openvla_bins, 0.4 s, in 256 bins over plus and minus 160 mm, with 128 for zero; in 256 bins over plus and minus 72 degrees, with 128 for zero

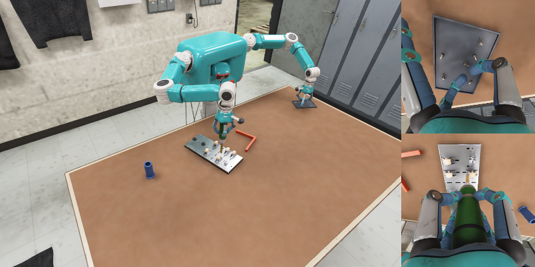R 106 -10 1074, -3 77 64, -100 2 -7, 28, tips 0 -21 122, 22 0 122, 0 20 123, -19 0 122. L 742 -240 1626, 0 77 64, -89 -29 35, 10, tips 0 11 111, 96 0 108, 0 -12 111, -97 0 108. Base. Camera 895, 0 -76 -65

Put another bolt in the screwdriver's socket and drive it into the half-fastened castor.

127 143 140 128 128 128 26 128 128 128 128 128 128 128 128 128 128 128 128 128 128 128 128 128 128 19 128 128 128 128 128 128 128 128 128 128 128 128 128 128 128
